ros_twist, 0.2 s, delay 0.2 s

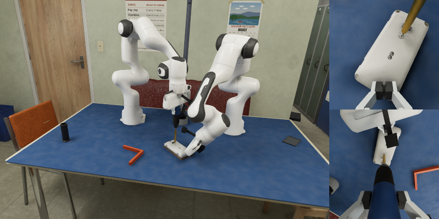R 384 7 245, 0 1 -100, 87 -50 -1, 37. L 438 85 45, -17 -62 -77, -96 26 0, 4. Camera 1489 128 681, -92 -16 -36, -18 98 2

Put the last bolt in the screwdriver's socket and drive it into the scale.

right_twist: {linear: {x: 0.000, y: 0.001, z: -0.001}, angular: {x: 0.00, y: 0.00, z: 0.00}}
right_gripper: {position: 0.027}
left_twist: {linear: {x: 0.000, y: 0.000, z: 0.000}, angular: {x: 0.00, y: 0.00, z: 0.00}}
left_gripper: {position: 0.007}
